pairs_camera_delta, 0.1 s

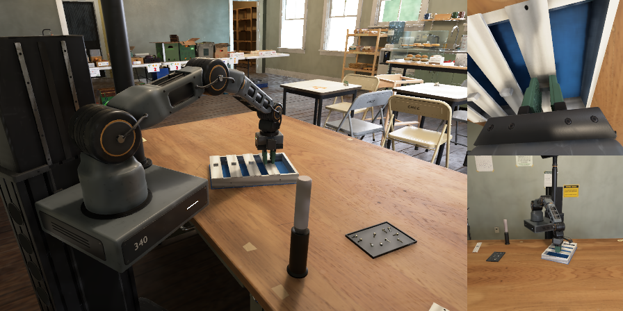R 133 15 1167, 2 93 38, 99 -6 9, 17. Base. Camera 514, -2 -92 -38

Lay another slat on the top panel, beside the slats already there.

position x=+0 y=+2 z=+1 rotation rx=+0.0 ry=+0.0 rz=+0.1 grip=+18 | base forward=+0 left=+0 turn_left=+0.0
